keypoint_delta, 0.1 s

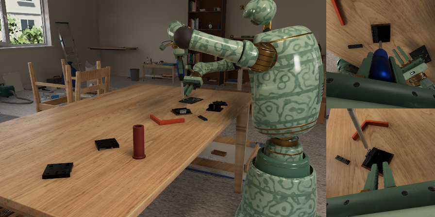R 125 337 1642, -45 59 -67, -83 1 56, 12. L 90 194 1550, 11 99 9, -5 -9 99, 34. Base. Camera 427, 0 25 97, 100 0 0

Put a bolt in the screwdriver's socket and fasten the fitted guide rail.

R500500500499501500499501501 L523508511481507448477499517 B500500500
